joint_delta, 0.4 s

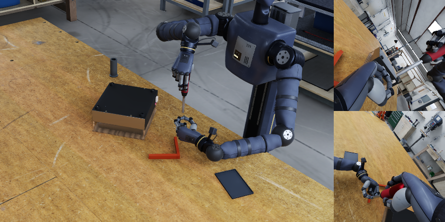R joints 91 7 -67 87 69 -88 37, 530 99 293, -7 -5 -100, 78 62 -8, 22, tips 15 29 123, 24 66 125, 6 66 125, -10 43 56, -22 42 51. L joints 27 33 -32 76 141 -62 -2, 519 95 132, -45 -88 17, -89 46 0, 0, tips 18 -39 106, 19 -51 108, 6 -45 63, -11 -43 56, -22 -42 51. Torso joints 623. Base. Camera 1475 1273 1152, -49 -67 -55, -83 56 6

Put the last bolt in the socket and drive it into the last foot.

R496502498509497500506485t502520494i499491498m500492497r500500500l501499501 L500500500501500500500500t502481486i504518485m500500500r500500500l500500500 B500500500
